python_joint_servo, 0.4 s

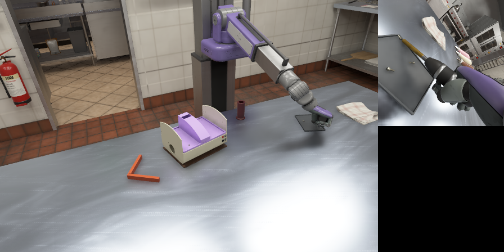R joints -1 72 172 42 -52 -95, 742 109 20, 25 -6 -97, 33 94 3, 0, tips 36 65 101, 19 31 76, 6 29 74, -8 26 68, -19 29 64. Torso joints 682. Base. Camera 1470 -763 711, -80 27 -53, 35 93 -6
arm.servo_j([-0.015, 1.249, 0.172, 0.726, -0.899, -1.666])
arm.gripper.move(0.000)
arm.move_thumb(0.036, 0.065, 0.101)
arm.move_index(0.019, 0.031, 0.076)
arm.move_middle(0.006, 0.029, 0.074)
arm.move_ring(-0.008, 0.026, 0.068)
arm.move_little(-0.019, 0.029, 0.064)
torso.move(0.682)
base.move(0.000, 0.000, 0.000)

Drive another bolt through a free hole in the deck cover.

arm.servo_j([-0.011, 1.253, 0.175, 0.726, -0.904, -1.661])
arm.move_thumb(0.034, 0.073, 0.097)
arm.move_index(0.020, 0.030, 0.055)
arm.move_middle(0.006, 0.029, 0.071)
arm.move_ring(-0.009, 0.028, 0.053)
arm.move_little(-0.015, 0.030, 0.062)
